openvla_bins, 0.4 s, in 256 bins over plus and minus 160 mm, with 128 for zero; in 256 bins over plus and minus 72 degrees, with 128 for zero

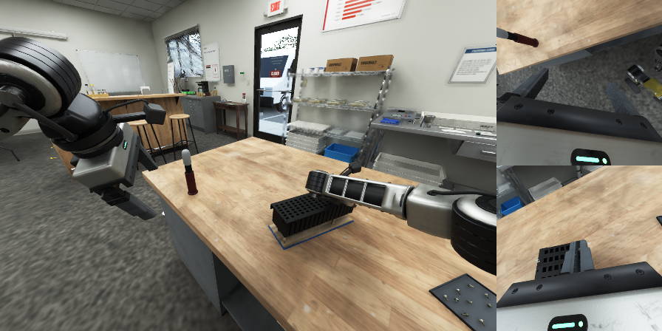R 368 102 570, 82 26 51, 38 42 -82, 6. L -198 43 329, 11 62 77, 31 72 -62, 108. Base. Camera 477, 0 -89 -45

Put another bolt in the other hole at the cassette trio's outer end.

128 127 130 128 128 128 1 128 128 128 128 128 128 250 128 128 128
